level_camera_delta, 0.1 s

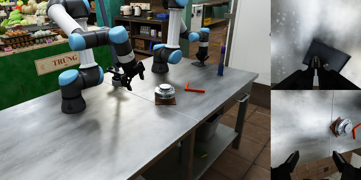R -16 442 1001, 24 94 25, 67 -34 66, 85. L 568 643 1862, 0 100 0, -76 0 64, 5. Camera 673, -2 43 90, 100 4 0

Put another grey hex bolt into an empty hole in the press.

R500500500 L500496500500500500501
